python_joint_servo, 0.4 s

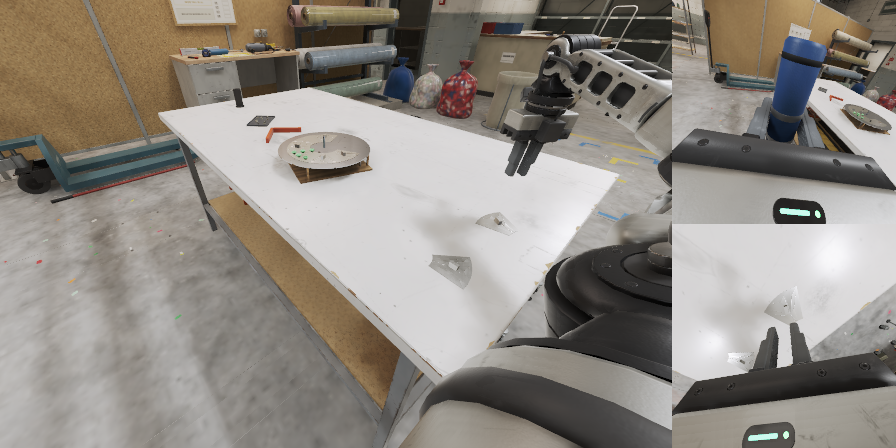R joints 65 97 -53 62 -93 102 1, 257 -695 139, 0 0 -100, -58 -82 0, 18. L joints 116 76 -119 133 -7 -36 -79, 508 213 267, 94 -34 -1, -34 -94 1, 34. Torso joints 276. Base. Head -40 38. Camera 106 -55 402, 60 -51 -62, -64 -77 0
right.servo_j([1.127, 1.697, -0.926, 1.079, -1.618, 1.777, 0.012])
right.gripper.move(0.018)
left.servo_j([2.026, 1.334, -2.069, 2.327, -0.114, -0.626, -1.381])
left.gripper.move(0.034)
torso.move(0.276)
base.move(0.000, 0.000, 0.000)
head.move(-0.699, 0.665)

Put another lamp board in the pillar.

right.servo_j([1.068, 1.757, -1.099, 1.151, -1.480, 1.587, 0.023])
left.servo_j([2.028, 1.334, -2.068, 2.327, -0.112, -0.625, -1.383])
left.gripper.move(0.000)
